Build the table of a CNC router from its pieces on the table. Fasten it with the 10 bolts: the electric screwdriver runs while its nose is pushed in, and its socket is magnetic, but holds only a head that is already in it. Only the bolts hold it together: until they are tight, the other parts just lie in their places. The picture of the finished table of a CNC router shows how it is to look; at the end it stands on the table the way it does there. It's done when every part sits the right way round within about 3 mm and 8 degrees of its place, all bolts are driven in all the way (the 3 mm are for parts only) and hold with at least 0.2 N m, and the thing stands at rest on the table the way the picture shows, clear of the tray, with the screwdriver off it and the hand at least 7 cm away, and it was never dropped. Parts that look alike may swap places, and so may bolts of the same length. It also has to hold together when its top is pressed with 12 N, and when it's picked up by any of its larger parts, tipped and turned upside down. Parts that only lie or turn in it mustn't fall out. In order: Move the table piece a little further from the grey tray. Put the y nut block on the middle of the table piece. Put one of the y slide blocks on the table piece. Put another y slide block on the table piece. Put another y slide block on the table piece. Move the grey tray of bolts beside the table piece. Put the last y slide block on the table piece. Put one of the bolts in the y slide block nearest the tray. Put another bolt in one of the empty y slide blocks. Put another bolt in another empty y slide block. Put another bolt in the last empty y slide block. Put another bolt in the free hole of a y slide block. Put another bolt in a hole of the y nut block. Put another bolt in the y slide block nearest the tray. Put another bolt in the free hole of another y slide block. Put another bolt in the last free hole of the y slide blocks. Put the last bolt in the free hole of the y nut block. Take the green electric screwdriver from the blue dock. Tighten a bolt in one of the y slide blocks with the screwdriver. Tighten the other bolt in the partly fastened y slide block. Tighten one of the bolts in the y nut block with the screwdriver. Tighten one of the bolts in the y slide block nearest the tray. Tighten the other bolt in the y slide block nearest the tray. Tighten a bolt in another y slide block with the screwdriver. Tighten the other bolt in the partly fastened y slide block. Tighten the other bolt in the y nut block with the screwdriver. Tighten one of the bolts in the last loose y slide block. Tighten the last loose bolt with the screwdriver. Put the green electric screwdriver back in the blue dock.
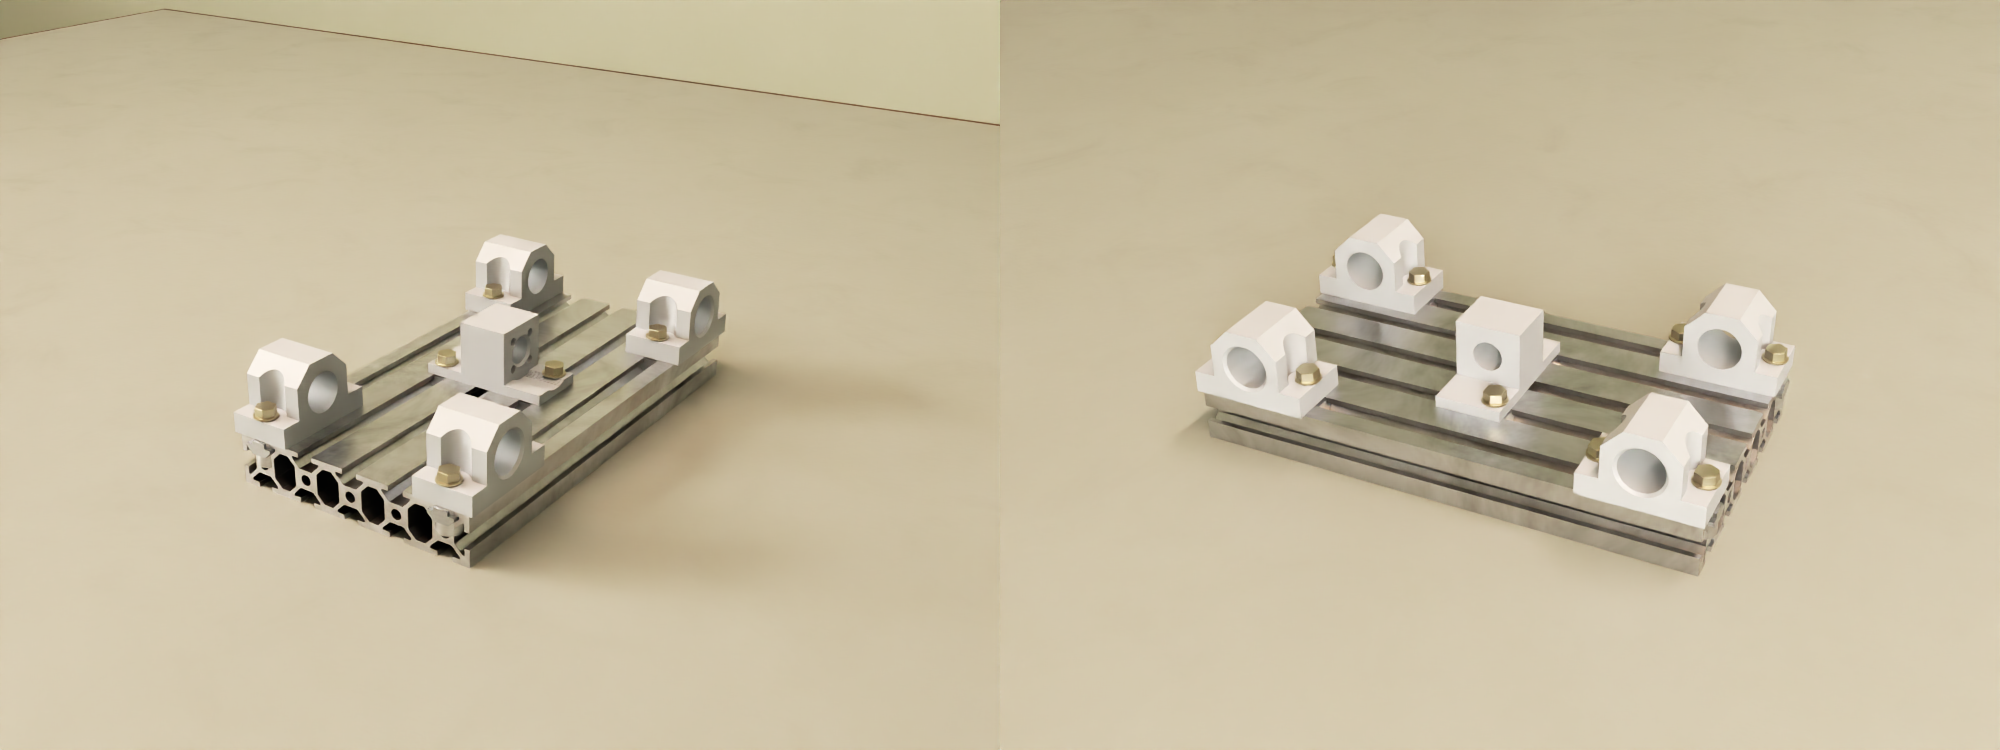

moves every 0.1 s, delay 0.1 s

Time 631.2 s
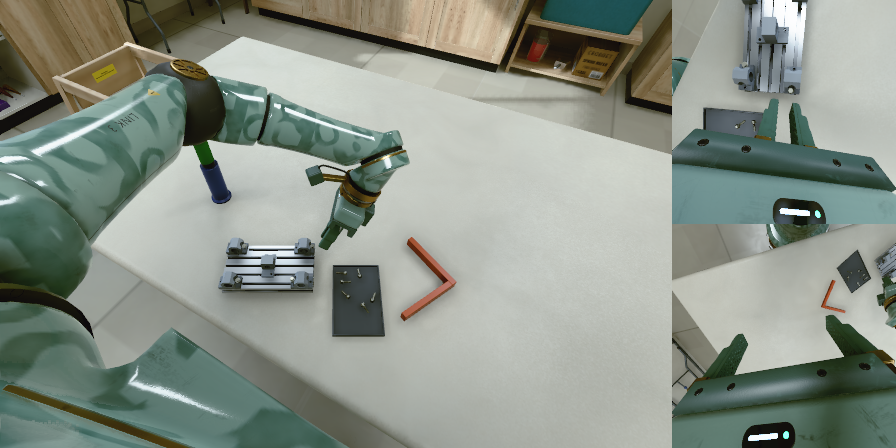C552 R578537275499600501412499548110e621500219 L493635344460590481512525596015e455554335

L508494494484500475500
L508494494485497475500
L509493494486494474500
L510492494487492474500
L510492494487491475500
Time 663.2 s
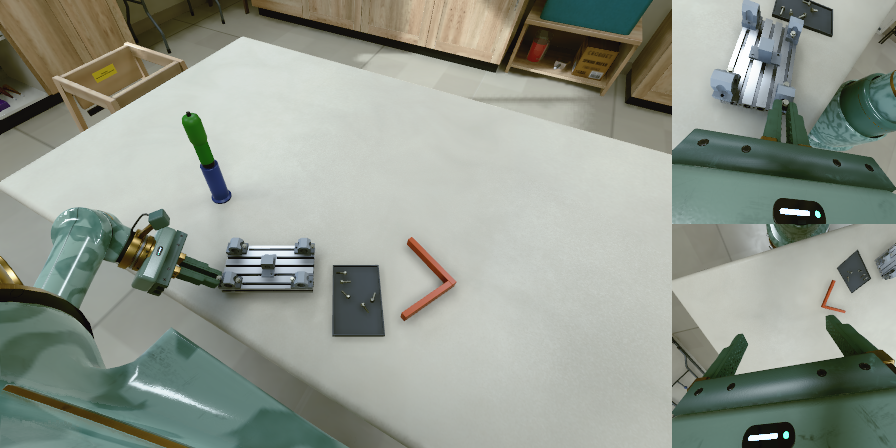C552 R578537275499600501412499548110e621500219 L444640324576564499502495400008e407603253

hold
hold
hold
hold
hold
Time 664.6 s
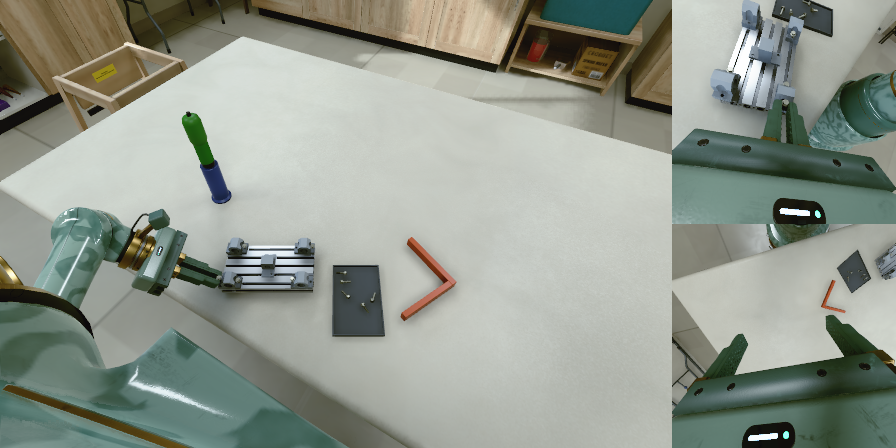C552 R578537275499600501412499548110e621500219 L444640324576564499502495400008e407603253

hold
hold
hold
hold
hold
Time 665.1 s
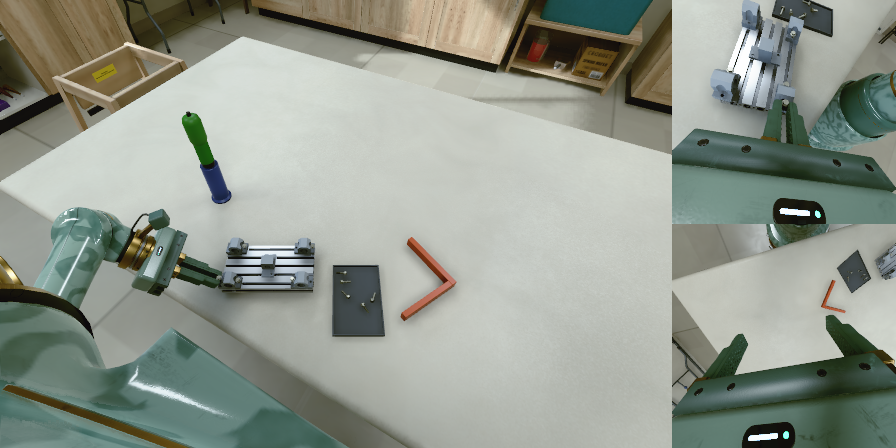C552 R578537275499600501412499548110e621500219 L444640324576564499502495400008e407603253

hold
hold
hold
hold
hold
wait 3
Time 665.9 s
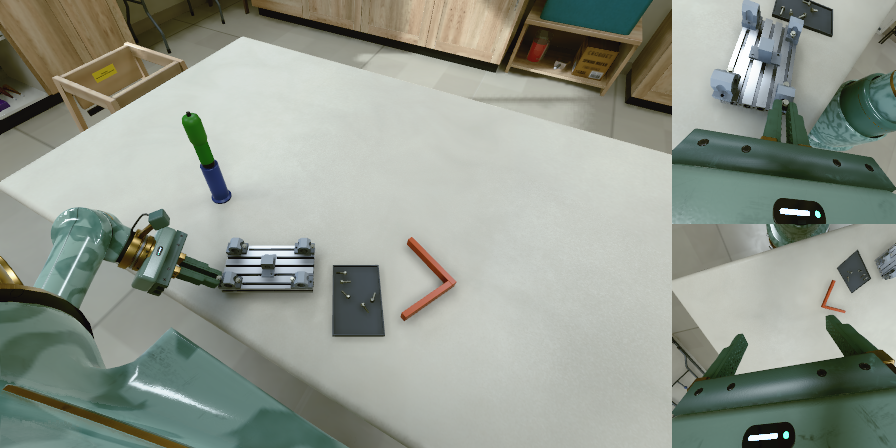C552 R578537275499600501412499548110e621500219 L444640324576564499502495400008e407603253

hold
hold
hold
hold
hold
hold
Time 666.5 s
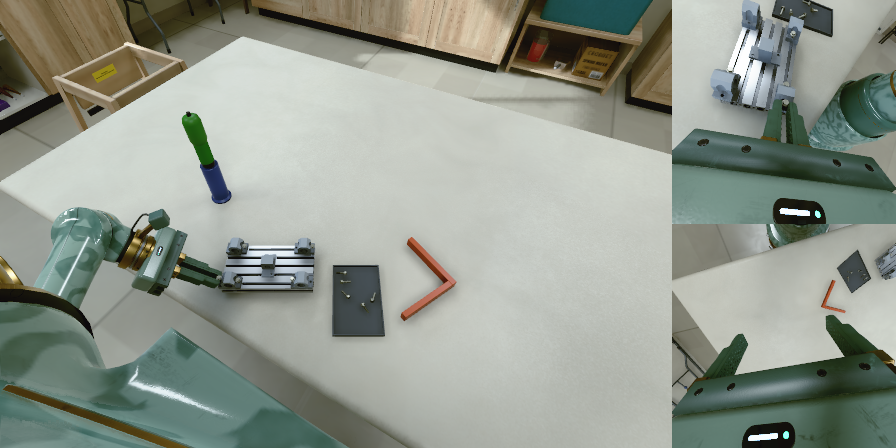C552 R578537275499600501412499548110e621500219 L444640324576564499502495400008e407603253

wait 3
L500500500
L500501501
hold
L500501500
L500502500
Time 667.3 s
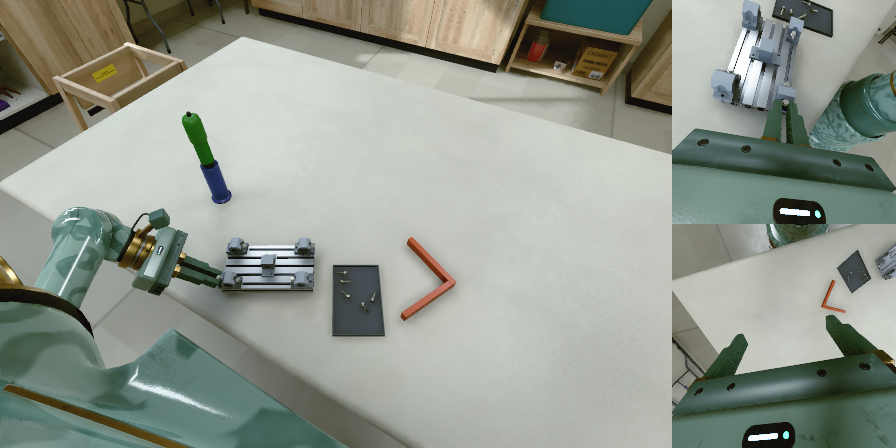C552 R578537275499600501412499548110e621500220 L444640324577564498502495400008e407603254

L500503500
hold
L500500500500500500500
hold
hold
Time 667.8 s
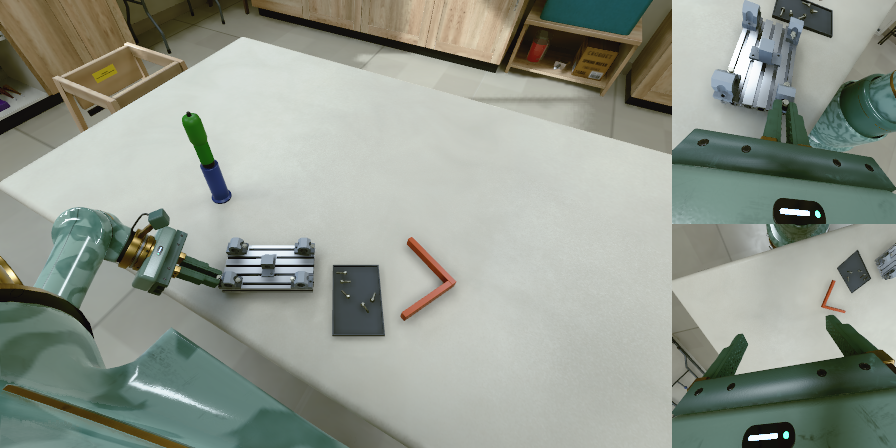C552 R578537275499600501412499548110e621500220 L444640324577564498502495400008e407603254

hold
hold
hold
hold
hold
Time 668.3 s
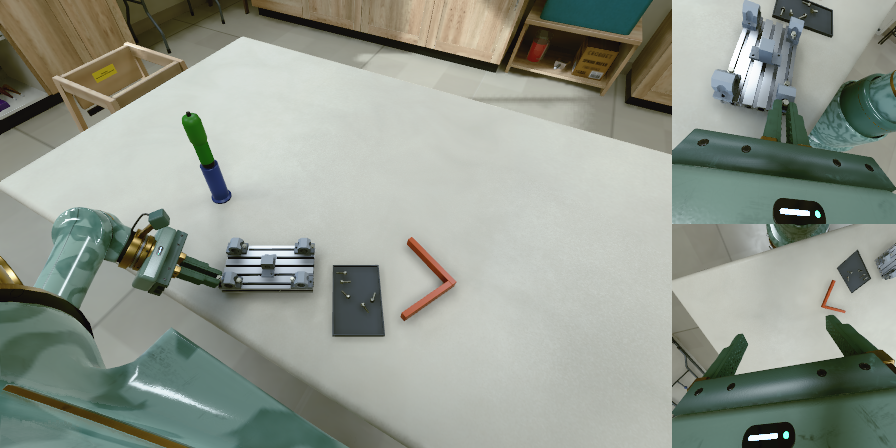C552 R578536275499600501412499548110e621500219 L444640324577564498502495400008e407603253

hold
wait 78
L500499499
L500499498
L500500498499500500500
hold
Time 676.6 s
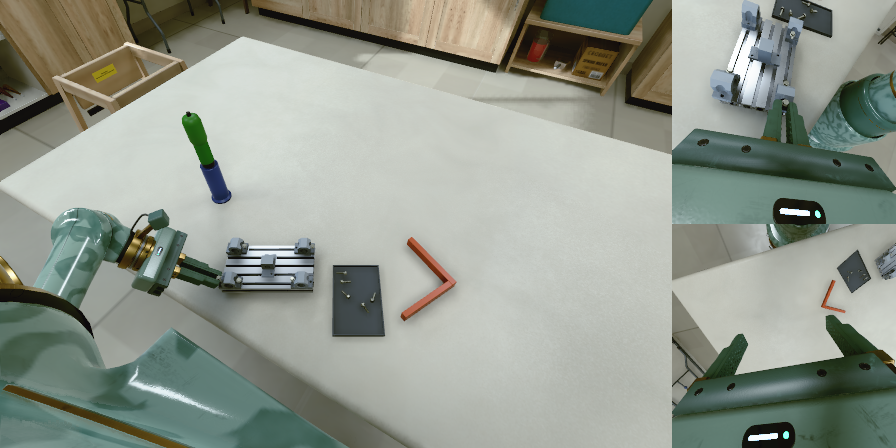C552 R578536275499600501412499548110e621500219 L444640324577564498502495400008e407603253

L499501500
L499501501
hold
L499502501
hold
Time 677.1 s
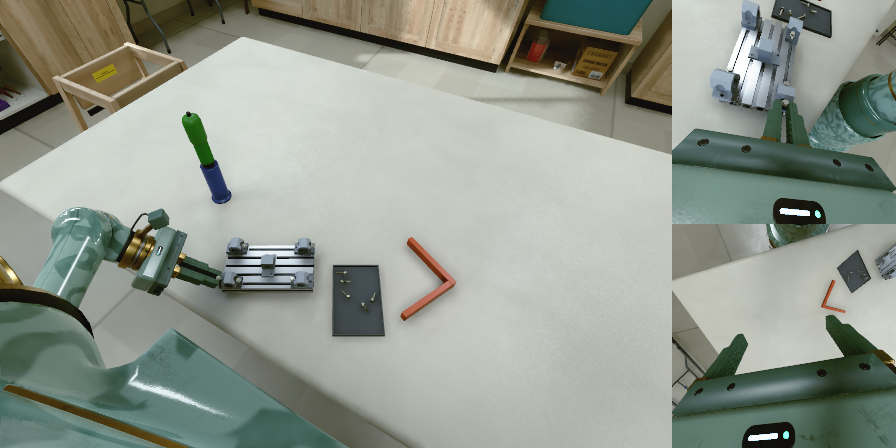C552 R578537275499600501412499548110e621500220 L443640324577564498502494400008e406602254

hold
L500502500
hold
L501502500
hold
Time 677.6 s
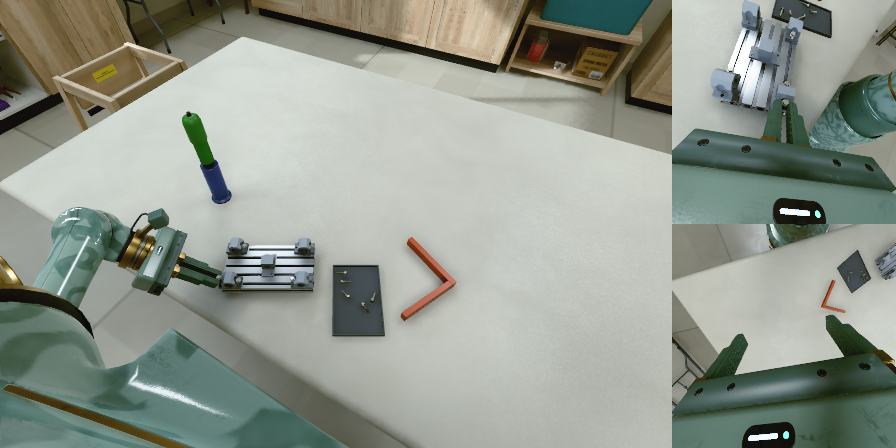C552 R578537275499600501412499548110e621500220 L443640324577564498502495400008e406602254

L502500500
hold
L500499500
L499501500
hold
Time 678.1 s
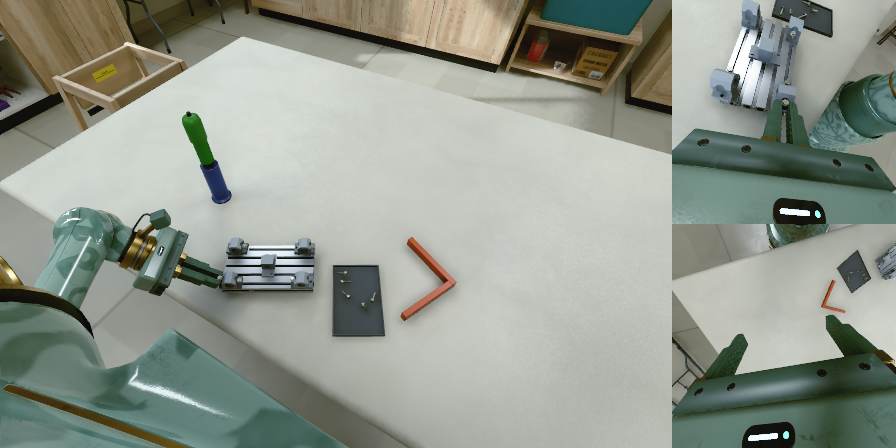C552 R578536275499600501412499548110e621500219 L444641324577564498502495400008e407603254

hold
L500501500
L499502499
hold
hold
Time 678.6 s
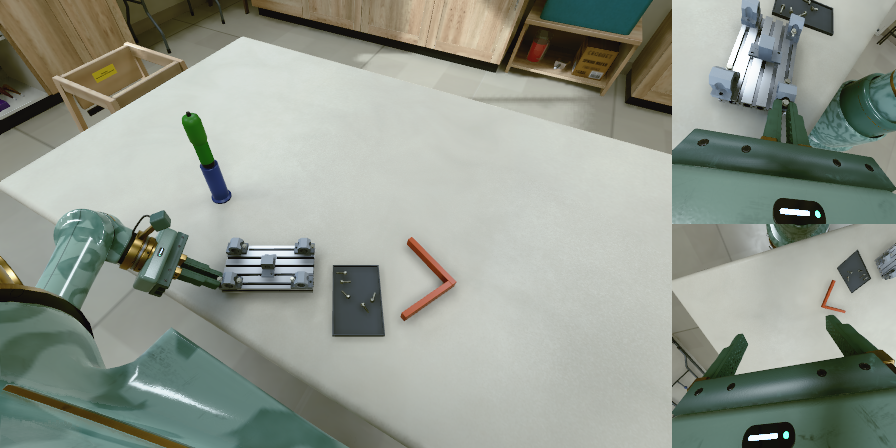C552 R578537275499600501412499548110e621500219 L443642324577564498502495400008e407603254

L500500500
hold
hold
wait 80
L500500500500500500514
L500500500500500500509
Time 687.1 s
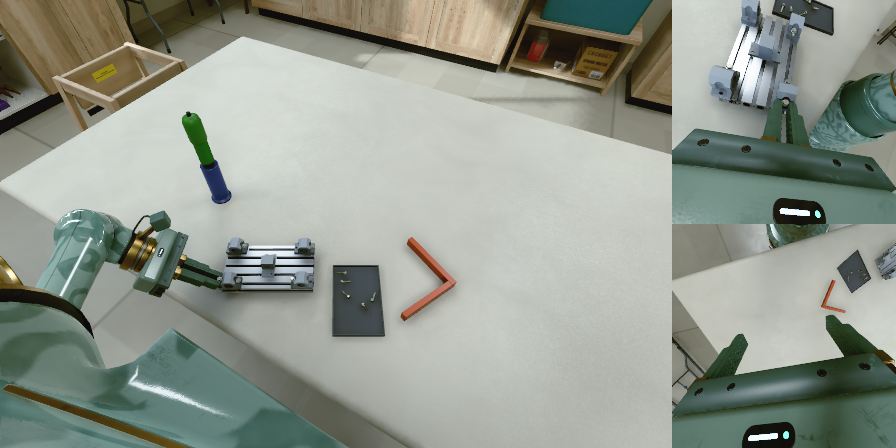C552 R578537275499600501412499548110e621500219 L443642324577564498502495400011e407603254

hold
hold
hold
hold
hold
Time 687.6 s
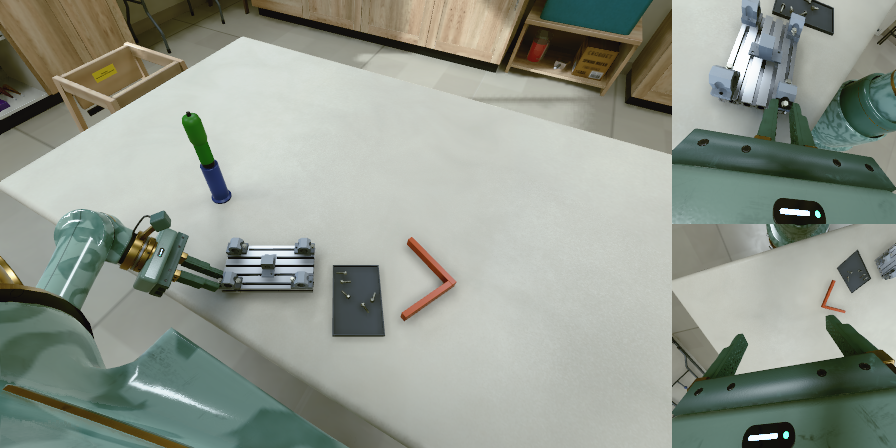C552 R578537275499600501412499548110e621500219 L443642324577564498502494400017e407603254

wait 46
L499496500
L497489501
L495481501e491494501
L494473501
L495467500500500500496
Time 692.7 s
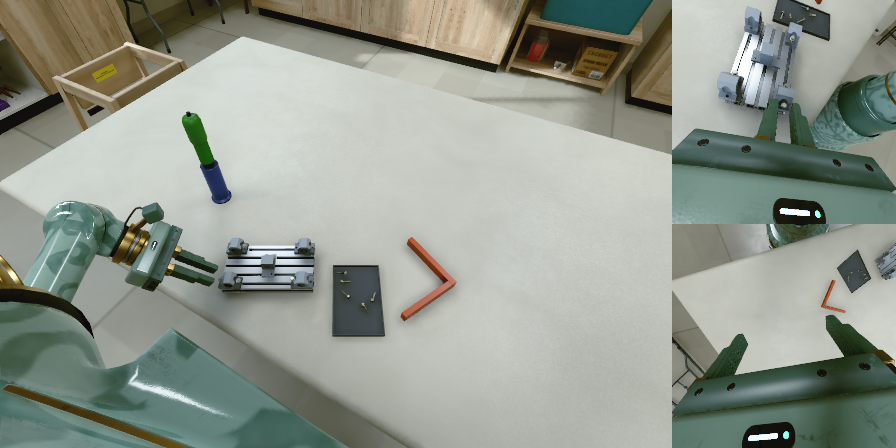C552 R578537275499600501412499548110e621500219 L442636324577564498502495400017e404601254

L496464501e481485502
L498469500
L499476500
L500484499
hold
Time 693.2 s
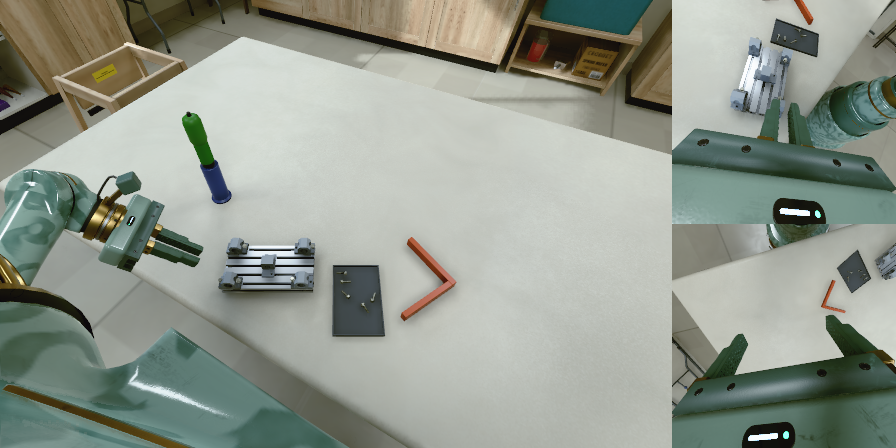C552 R578537277499600501413499549110e620501221 L441620328576565497501495400013e395594259

L500498500
hold
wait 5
L501500500
L504500499502502499500
L507501499504505499500
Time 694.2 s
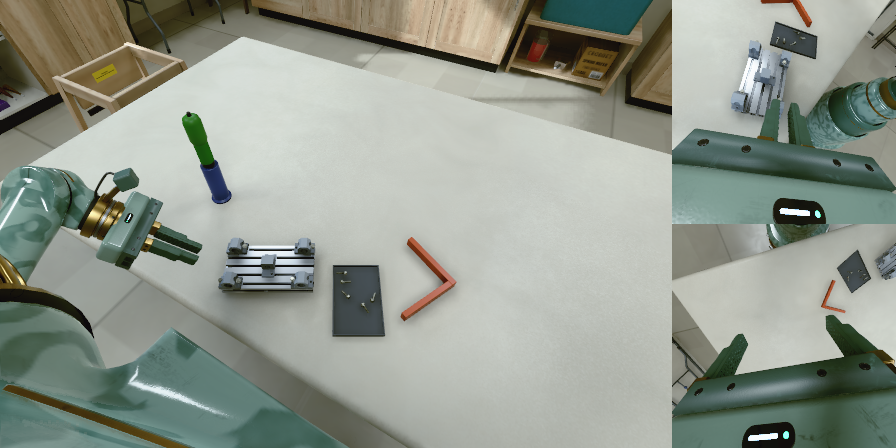C552 R578537275499600501412499548110e621500219 L441619325577564498502495400013e394593255

L512502499505508498500
L517502499507510497500
L521503498510513496500
L526503497512516496500
L530502497514519495500
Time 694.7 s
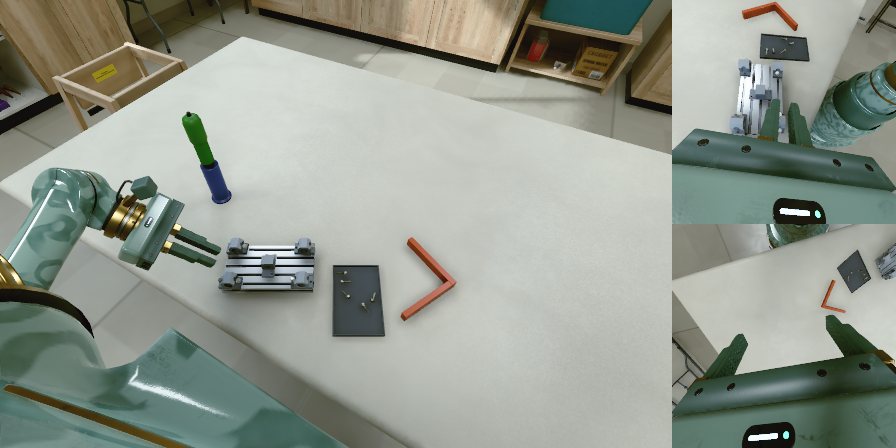C552 R578537275500600501412499548110e621500219 L450621324579561492482510402013e398596257

L534501496517522493500e511508515
L537501495519524492500
L540499494521526490500e515510518
L544497491523528489500
L546496489525530488500e519509520
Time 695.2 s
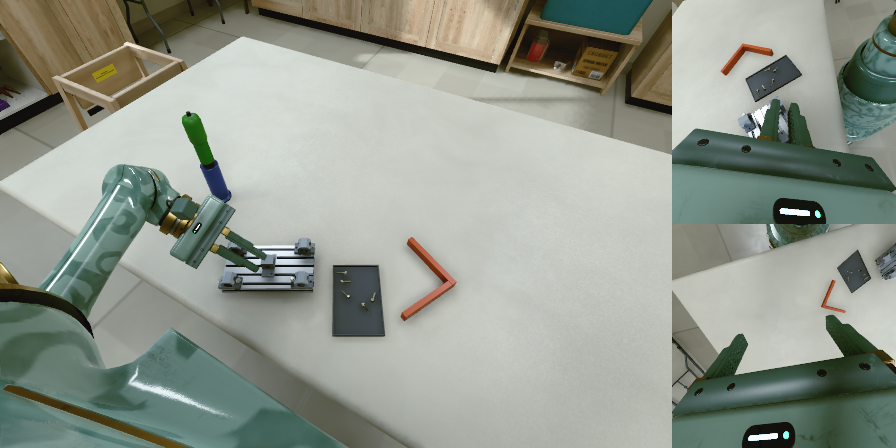C552 R578536275500600501412499548110e621500219 L472621321580554474444551434013e407603268

L548494487527533485500e521507523
L548493485530535483500e523506525
L547492483531536482500e524505525
L547490480532538481500e526503527
L545489478533540479500e527501528
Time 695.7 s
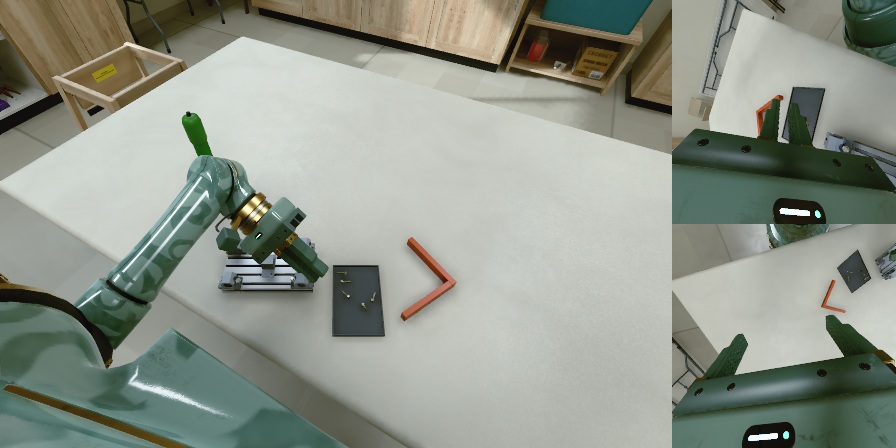C552 R578536275500600501412499548110e621500219 L496619314572552454445583507013e417606279

L542489476533541478500e527499528
L539490474534543476500e528496529
L534491473534545475500e528493529
L529492473533546475500e528491529
L525494473533549475500e529488529
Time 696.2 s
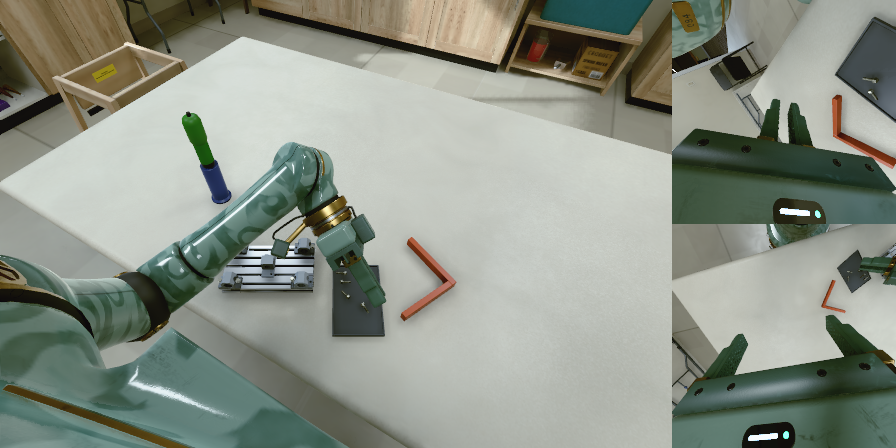C552 R578537275500600501412499548110e621500219 L517614301551561439518562576013e432604295

L520497475531550476500e528485529
L515500477529551477500e527482528
L510503480528553478500e526480526
L505505485525553481500e525478525
L501507489523554483500e524476524
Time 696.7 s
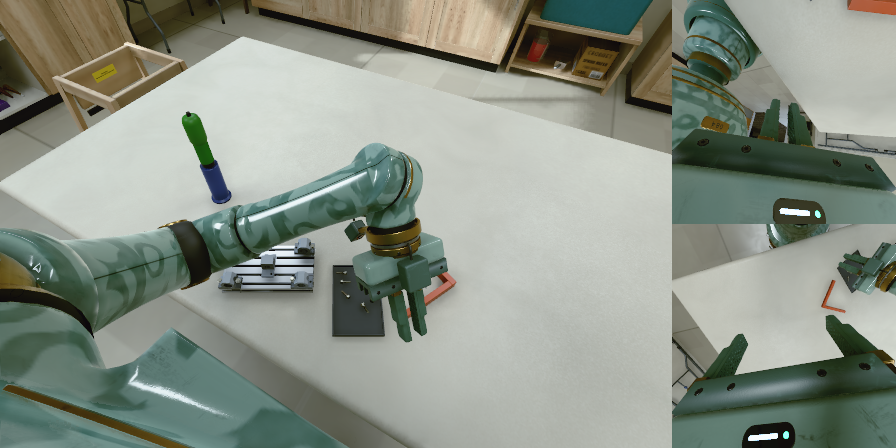C552 R578537275500600501412499548110e621500219 L527614290520580444595499533013e447596310

L497510494522555486500e522474522
L493511500520554489500e521473520
L491511505518553493500e519472519
L489511510515551496500e517472517
L487510515514550499500e516471515
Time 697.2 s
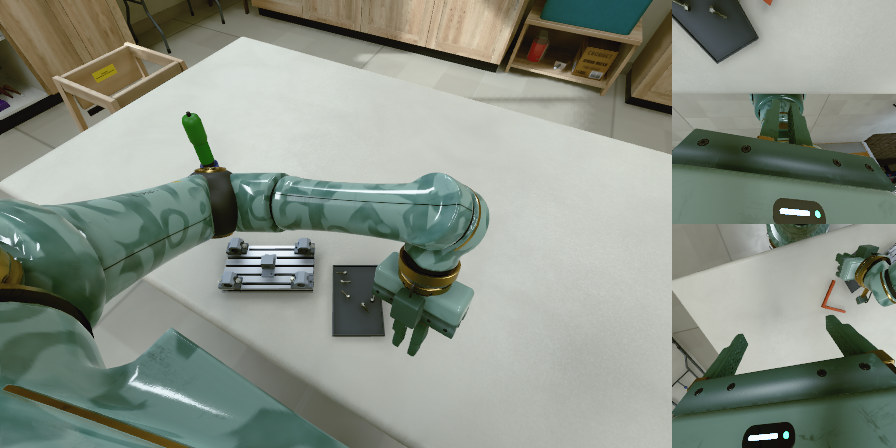C552 R578537275500600501412499548110e621500219 L525620289492596472573486433013e459582322

L486508519512547503500e514472513
L485507522511545505500e513472512
L484505525509541508500e511472511
L484503527508538510500e510473509
L485501527507535511500e509475507
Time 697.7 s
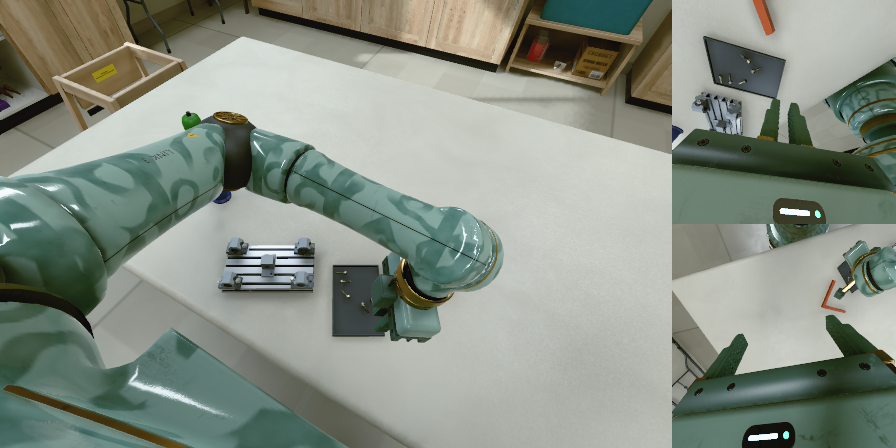C552 R578536275499600501412499548110e621500219 L516624301472595510489508401013e467564330

L486499526506531512500e507477506
L487498525505526512500e506479504
L487497524505523512500e505480504
L488496523504520511500e504482503
L490495520503517510500
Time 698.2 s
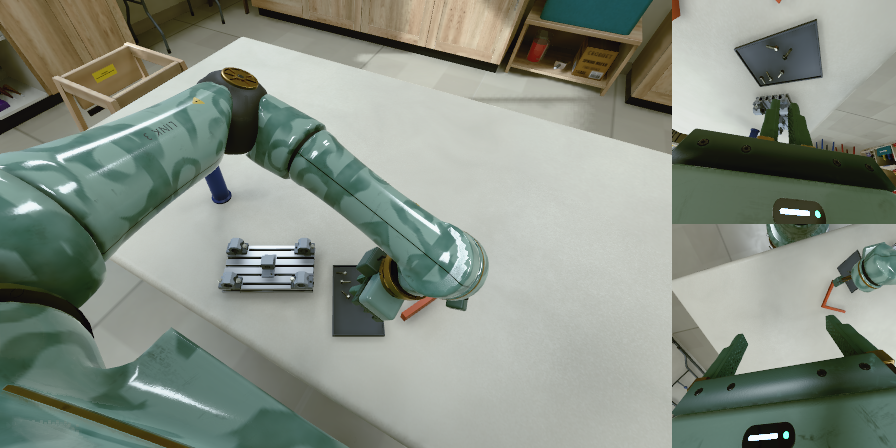C552 R578537277499600501413499549110e620501221 L509624317464587534443508418013e470555336

L492495516502513509500e503487502
L493496513502510508500
L495496510502507506500
L497497506501504503500e502494500
L498499502500502501500
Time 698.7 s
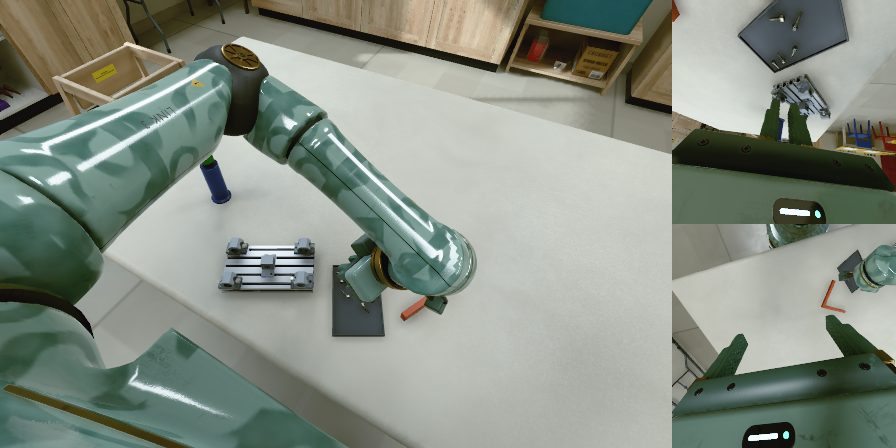C552 R578536275499600501412499548110e621500219 L504621322459580544428501431013e470548333

hold
hold
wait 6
L500502500
L500508499
L500516499
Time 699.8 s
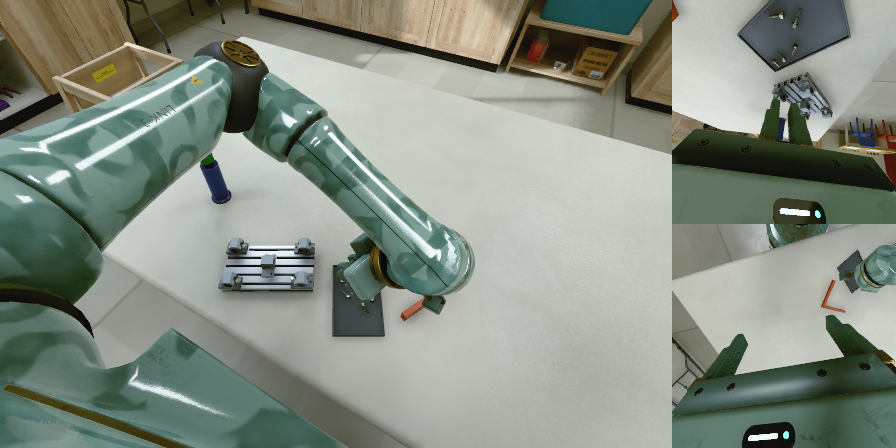C552 R578537275499600501412499548110e621500219 L504622322459580544427501431013e470548333

L500523500
L500527499
L500527499
L500525500501500500500
L500520500
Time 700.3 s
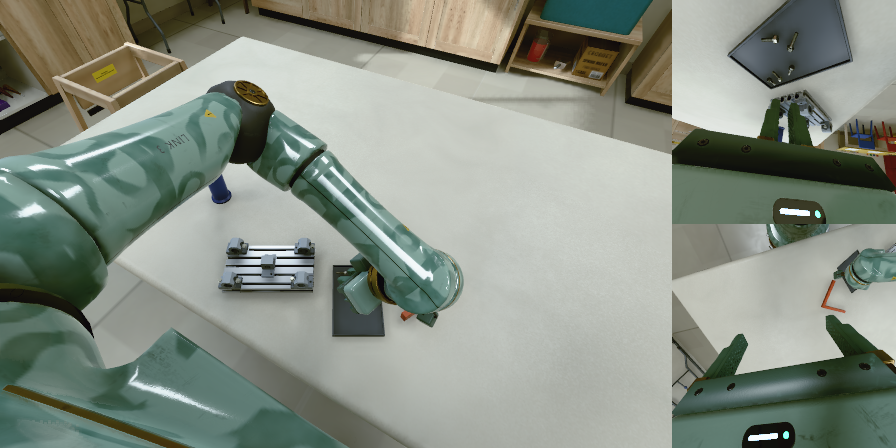C552 R578537275499600501412499548110e621500219 L504635321459580544427501431013e471559331

L500513499
L500505500
hold
hold
hold
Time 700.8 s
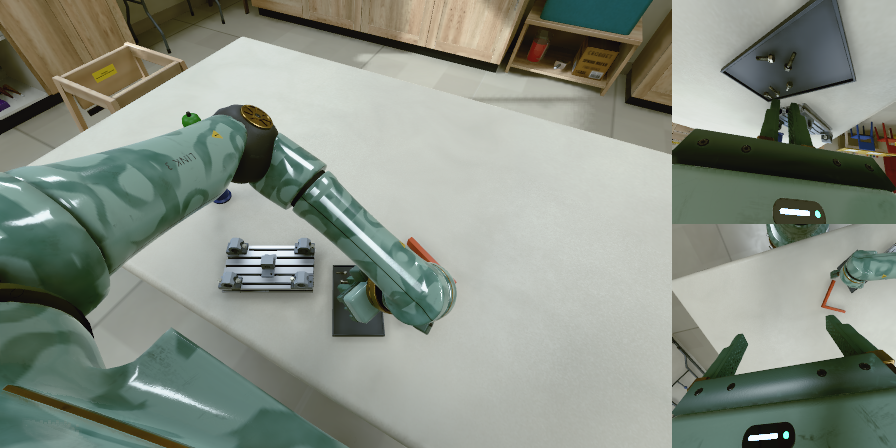C552 R578537275499600501412499548110e621500219 L504641322459580544427501431013e471564329

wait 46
L500503499
L500510498499501501500
L500515497499502501500
L500515498
L500511499
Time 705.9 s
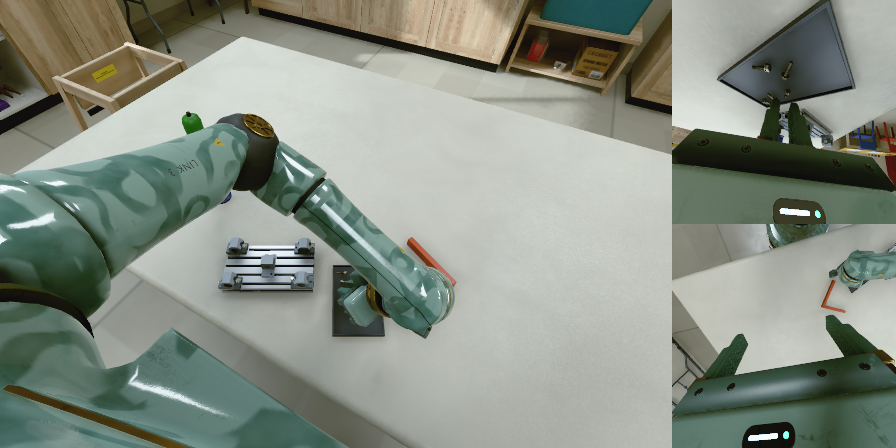C552 R578537275499600501412499548110e621500219 L504646321459580544426500432013e471568327

hold
hold
L500500500500500500487
hold
hold
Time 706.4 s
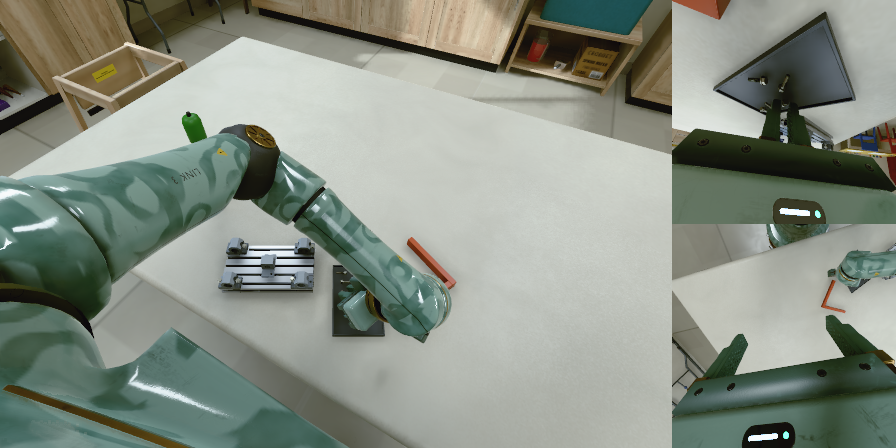C552 R578537275499600501412499548110e621500219 L505648321459579545426500432008e471569327

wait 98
L499499499
L499493499
L499485499
L499481500502495496500
L498482500504489492500
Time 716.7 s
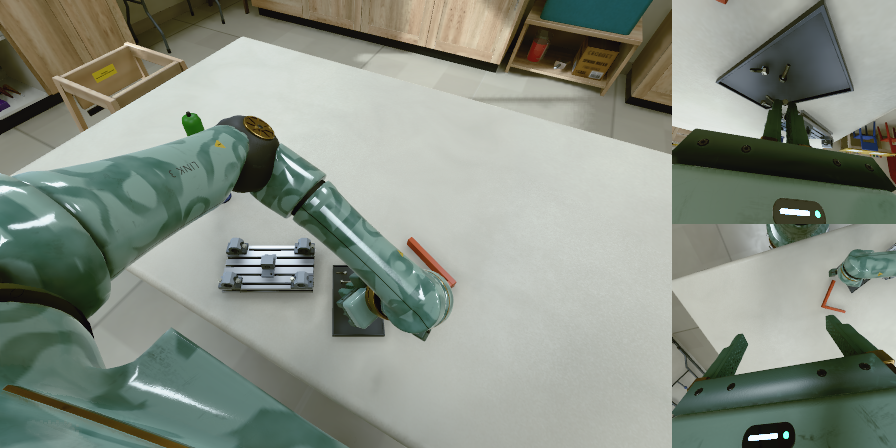C552 R578537275499600501412499548110e621500219 L504642321460580544428502430008e470565329

L496485501506484488500
L495488501508480485500
L492490501509479484500e483492507
L488489502509478483500
L483488502509478483500
